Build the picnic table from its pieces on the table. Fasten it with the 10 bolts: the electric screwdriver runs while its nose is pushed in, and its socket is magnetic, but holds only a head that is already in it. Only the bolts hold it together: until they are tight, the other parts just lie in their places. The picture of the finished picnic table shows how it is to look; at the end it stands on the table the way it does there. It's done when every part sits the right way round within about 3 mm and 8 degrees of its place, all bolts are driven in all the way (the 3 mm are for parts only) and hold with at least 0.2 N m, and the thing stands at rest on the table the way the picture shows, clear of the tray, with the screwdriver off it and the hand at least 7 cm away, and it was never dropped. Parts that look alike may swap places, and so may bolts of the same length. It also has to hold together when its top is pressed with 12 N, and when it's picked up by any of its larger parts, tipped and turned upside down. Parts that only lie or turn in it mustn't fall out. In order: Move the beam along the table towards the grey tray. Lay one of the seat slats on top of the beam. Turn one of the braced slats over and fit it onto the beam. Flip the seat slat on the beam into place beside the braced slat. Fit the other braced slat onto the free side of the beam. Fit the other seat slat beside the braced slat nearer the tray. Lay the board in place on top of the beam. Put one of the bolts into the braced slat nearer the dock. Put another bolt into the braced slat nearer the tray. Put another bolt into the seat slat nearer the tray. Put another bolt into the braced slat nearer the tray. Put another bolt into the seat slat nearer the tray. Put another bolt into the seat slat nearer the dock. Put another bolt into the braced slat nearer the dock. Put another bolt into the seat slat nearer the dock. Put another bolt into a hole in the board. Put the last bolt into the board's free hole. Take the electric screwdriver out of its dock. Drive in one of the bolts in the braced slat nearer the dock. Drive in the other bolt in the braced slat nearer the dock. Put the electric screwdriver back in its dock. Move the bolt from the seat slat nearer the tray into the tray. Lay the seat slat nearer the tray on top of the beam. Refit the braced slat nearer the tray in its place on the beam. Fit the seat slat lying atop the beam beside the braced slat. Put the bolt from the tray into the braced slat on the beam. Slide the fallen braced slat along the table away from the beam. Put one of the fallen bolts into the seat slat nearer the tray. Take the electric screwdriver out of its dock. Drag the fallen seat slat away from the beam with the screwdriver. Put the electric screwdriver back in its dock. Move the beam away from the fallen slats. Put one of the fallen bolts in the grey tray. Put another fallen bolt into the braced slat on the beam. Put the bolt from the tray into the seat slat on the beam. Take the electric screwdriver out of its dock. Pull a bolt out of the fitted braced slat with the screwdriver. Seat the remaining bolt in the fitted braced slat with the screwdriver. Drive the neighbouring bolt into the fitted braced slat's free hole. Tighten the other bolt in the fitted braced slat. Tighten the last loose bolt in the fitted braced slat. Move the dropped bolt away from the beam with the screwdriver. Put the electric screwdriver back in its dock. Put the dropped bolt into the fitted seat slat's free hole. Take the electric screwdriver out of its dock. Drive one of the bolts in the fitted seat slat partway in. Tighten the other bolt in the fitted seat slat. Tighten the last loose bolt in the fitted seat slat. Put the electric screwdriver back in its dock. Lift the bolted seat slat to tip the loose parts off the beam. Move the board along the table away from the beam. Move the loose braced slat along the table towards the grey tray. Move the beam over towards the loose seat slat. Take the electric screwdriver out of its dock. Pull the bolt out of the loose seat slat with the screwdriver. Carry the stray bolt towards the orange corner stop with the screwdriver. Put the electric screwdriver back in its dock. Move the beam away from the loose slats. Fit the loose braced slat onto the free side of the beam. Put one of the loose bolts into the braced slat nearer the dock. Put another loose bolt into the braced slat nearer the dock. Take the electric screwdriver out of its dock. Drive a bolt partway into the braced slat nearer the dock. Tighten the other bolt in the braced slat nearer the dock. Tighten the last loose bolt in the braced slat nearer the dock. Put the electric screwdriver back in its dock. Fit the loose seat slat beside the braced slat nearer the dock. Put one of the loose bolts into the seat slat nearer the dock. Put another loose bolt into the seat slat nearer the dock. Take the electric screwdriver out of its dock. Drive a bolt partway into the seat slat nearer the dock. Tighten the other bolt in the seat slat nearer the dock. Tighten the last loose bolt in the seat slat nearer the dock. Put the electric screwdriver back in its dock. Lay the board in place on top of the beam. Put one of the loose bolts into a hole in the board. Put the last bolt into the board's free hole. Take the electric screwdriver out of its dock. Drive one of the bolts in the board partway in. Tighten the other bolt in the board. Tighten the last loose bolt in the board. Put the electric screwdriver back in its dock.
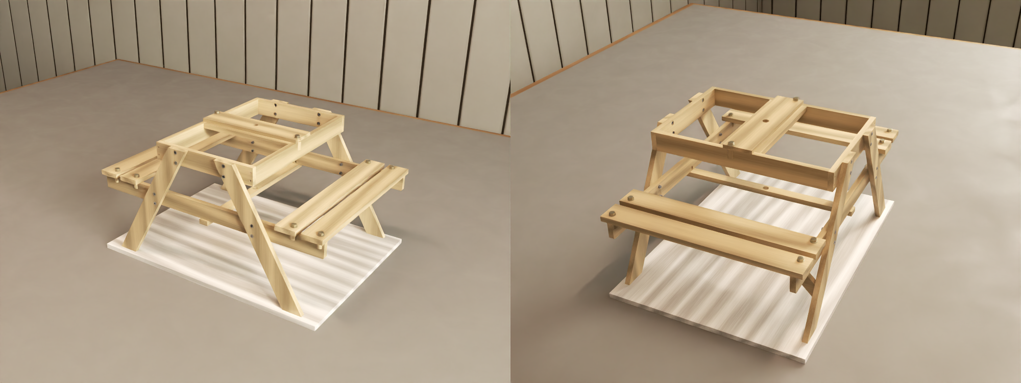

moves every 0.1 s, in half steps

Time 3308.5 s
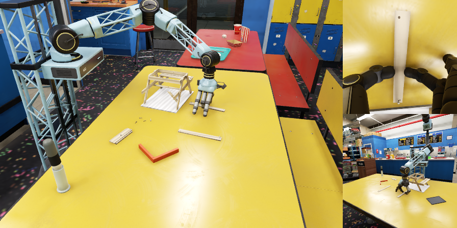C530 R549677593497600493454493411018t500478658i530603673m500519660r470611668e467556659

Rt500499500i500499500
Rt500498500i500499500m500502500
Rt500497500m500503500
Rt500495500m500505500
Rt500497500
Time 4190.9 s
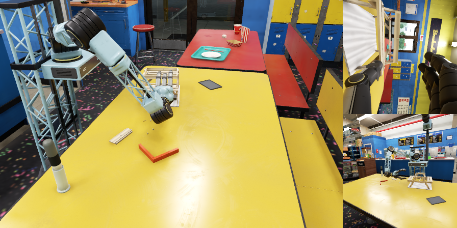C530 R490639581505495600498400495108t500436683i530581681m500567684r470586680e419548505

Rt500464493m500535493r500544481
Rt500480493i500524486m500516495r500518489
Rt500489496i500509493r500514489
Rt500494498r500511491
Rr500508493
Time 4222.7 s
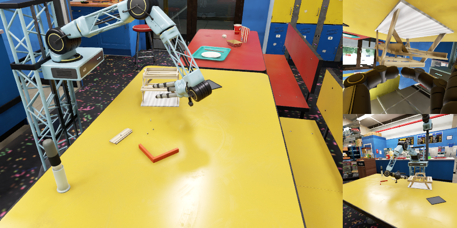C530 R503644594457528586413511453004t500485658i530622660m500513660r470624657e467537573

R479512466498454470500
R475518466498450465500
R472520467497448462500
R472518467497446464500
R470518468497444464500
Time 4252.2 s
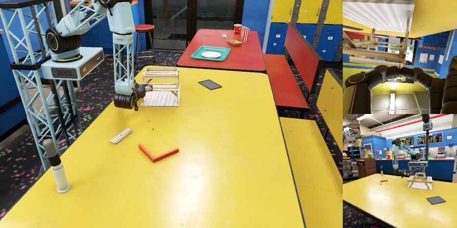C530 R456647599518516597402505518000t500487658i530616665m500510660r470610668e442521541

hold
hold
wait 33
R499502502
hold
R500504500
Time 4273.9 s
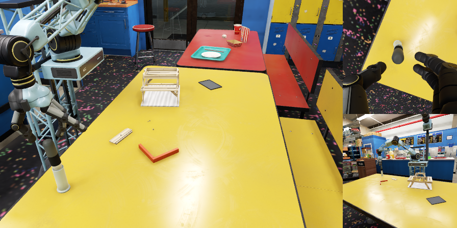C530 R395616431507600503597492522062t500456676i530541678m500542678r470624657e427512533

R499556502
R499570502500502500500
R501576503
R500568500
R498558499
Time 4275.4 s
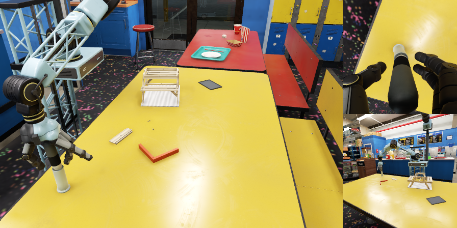C530 R395644431507600503597492521062t500456676i530541678m500542678r470624657e431525525

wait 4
R499500502
R499502502t500503500i500496500m500497500
Rt500505500i500495500m500495500
Ri500495500
Rt500505500i500494500m500495500
Rt500505500i500494500m500495500
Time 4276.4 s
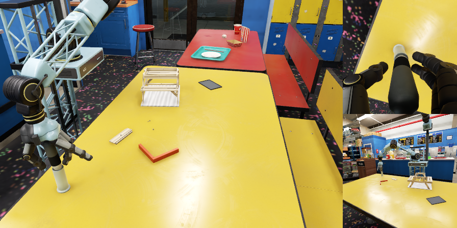C530 R395645431507600503597492521052t500461676i530535678m500536678r470624657e431525525

Rt500505500i500494500m500495500
Rt500505500i500494500m500495500
Rt500505500i500494500m500495500
Rt500505500i500494500m500495500
Rt500505500i500494500m500495500
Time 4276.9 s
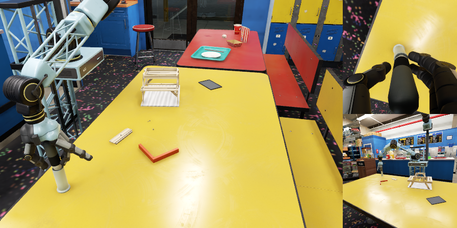C530 R395645431507600503597492521038t500468676i530526678m500529678r470624657e431525525

Rt500505500i500494500m500495500
Rt500505500i500494500m500501500
Rt500505500i500494500m500501500
Rt500505500i500494500
Rt500505500i500499500
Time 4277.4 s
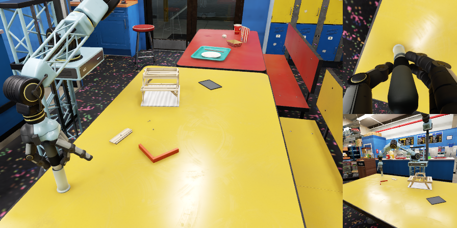C530 R395645431507600503597492521031t500474676i530520679m500529678r470624657e431525525

Rt500505500i500500499
Rt500505499i500493498m500495499r500499501
Rt500514494i500484494m500487496r500495505
Rt500522490i500477491m500479493r500493506
Rt500524489i500477491m500479493r500493506
Rt500524489i500477491m500479493r500492506
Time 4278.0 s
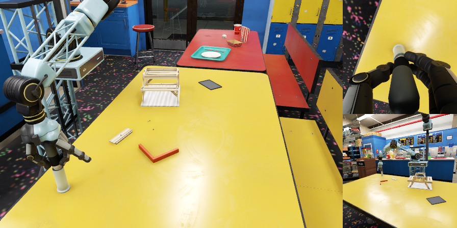C530 R395645431507600503597492521026t500478675i530518678m500527678r470618662e431525525

Rt500524489r500492506
Rr500492506
Rr500492505
R500498500r500492505
Rr500493504
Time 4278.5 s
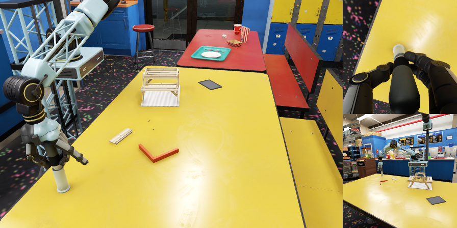C530 R395645431507600503597492521026t500478675i530518678m500527678r470606671e431525525

Rr500493504
hold
Rr500496502
Rr500497501
hold
Rr500497501
Rr500496501
Rr500497501
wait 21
R500494500
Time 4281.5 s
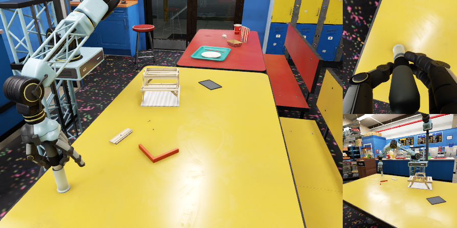C530 R395645431507600503597492521025t500478675i530518678m500527678r470595676e431525525

R500488500
R499476502
R501462503
R499446502
R498432499
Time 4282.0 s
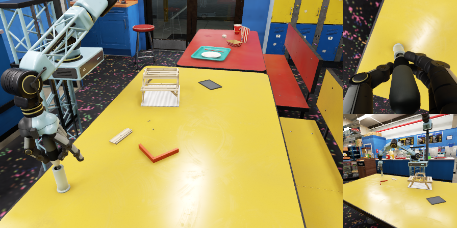C530 R395637432507600503597492521026t500478675i530518678m500527678r470595676e431522527

R496422500
R497418501e486458522
R503422511
R511434526
R522454548
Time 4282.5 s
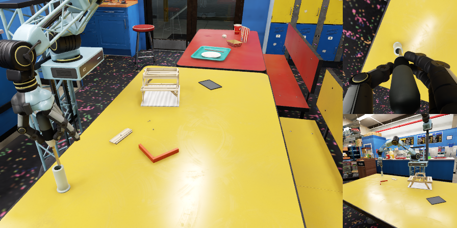C530 R396617434507600503597492521025t500478675i530518678m500527678r470595676e429511535

R529470568
R533484586499502502500
R535494596
R538498599
R536496599503502504500
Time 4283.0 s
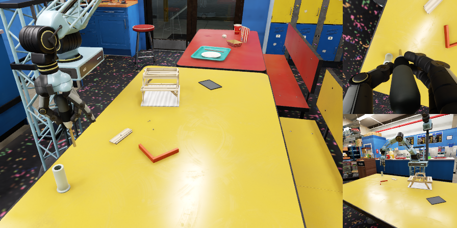C530 R404614457507600502598493520025t500478675i530518678m500527678r470595676e435500556

R536496599e515466587
R536498599
R533498599502502501500
R534496598
R536494599
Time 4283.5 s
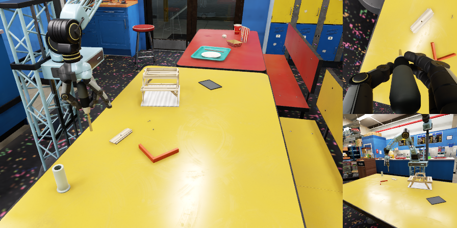C530 R414614483505600502598494518025t500478675i530518678m500527678r470595676e438491581

R535492596501500503500
R537494592501502503500
R538496591e482476585
R535496587502502501500e469470579
R532496585
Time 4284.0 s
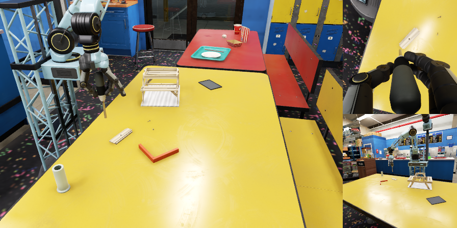C530 R423613506504600501598496517025t500478675i530518678m500527678r470595676e434484606

R532498585e480486580
R532498585501500503500
R530498584501502503500e481496583
R531498587
R530498584
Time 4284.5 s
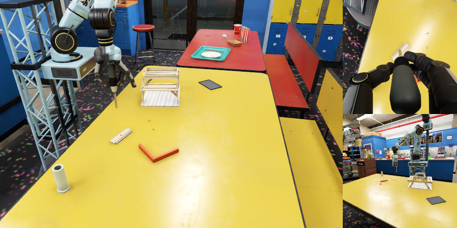C530 R432613532503600501599497516025t500478675i530518678m500527678r470595676e428482629

R530498584502502501500
R531498587e474508582
R532496588
R532496588502500501500
R535498591502502501500e465518586
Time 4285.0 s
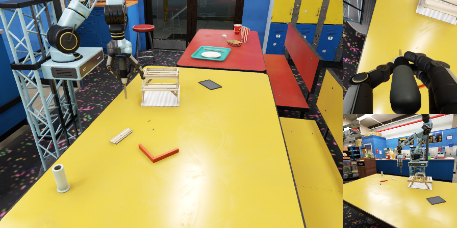C530 R439612553502600501599497515025t500478675i530518678m500527678r470595676e421485654

R538498595502502501500
R537498597e456524586
R538498599500502500500e452524581
R534500598
R532502589502502501500
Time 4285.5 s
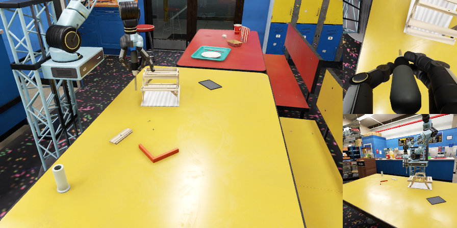C530 R450612582501600500599499513025t500478675i530518678m500527678r470595676e409493678

R526506575e465522549
R519510553502500501500
R511512531
R507512513
R504508502
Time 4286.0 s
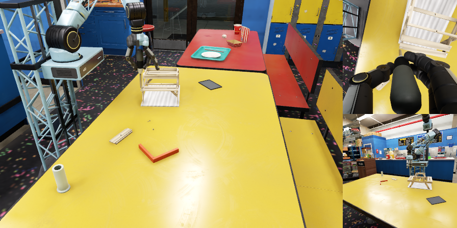C530 R455615595500600500599500512025t500478675i530518678m500527678r470595676e404498687

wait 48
Ri500478490
hold
hold
hold
hold
hold
hold
hold
hold
hold
hold
R501498498
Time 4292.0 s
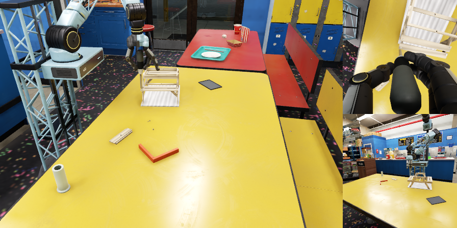C530 R455616595501600500599499512025t500478675i530517678m500527678r470595676e405498686

R504498497
R505502496
R502508496
R498510499
R498508499
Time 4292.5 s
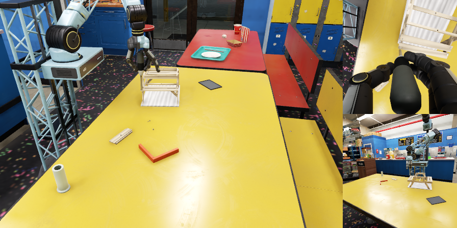C530 R456618594500600501599499512025t500478675i530517678m500527678r470595676e407498686

R499504502
R503500504
R502498505
R500498504
R500498504
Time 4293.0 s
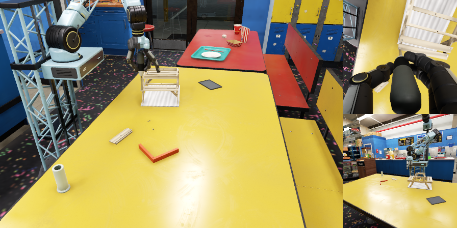C530 R456619595501600500599499512025t500478675i530517678m500527678r470595676e406499686

R500498504
hold
hold
R501496498
R502492496
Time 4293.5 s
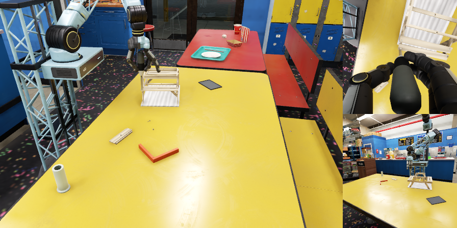C530 R456618596501600500599499512025t500478675i530517678m500527678r470595676e406499687

R500488496
R498484499
R500486509
R500492516e483498507
R500498513
